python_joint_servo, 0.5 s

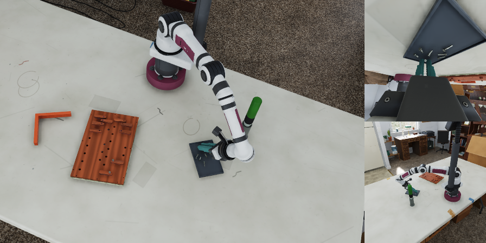R joints -49 77 45 -52 122 -54, 286 274 21, -30 -60 -74, 89 -45 0, 6. Camera 1062 356 1255, -56 -13 -82, -37 92 11
arm.servo_j([-0.864, 1.351, 0.785, -0.901, 2.136, -0.941])
arm.gripper.move(0.006)

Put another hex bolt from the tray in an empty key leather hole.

arm.servo_j([-0.766, 1.172, 1.050, -0.821, 1.975, -0.480])
arm.gripper.move(0.000)
